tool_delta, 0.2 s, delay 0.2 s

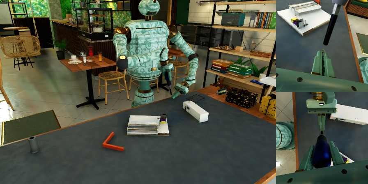R 221 472 1381, 25 96 15, 68 -6 -73, 35. L 278 642 1415, -72 55 -43, -52 0 85, 2. Base. Camera 1505, 0 39 92, 100 0 0

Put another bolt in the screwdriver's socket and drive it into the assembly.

R500500499500500500490 L502500499500500500498 B500500500
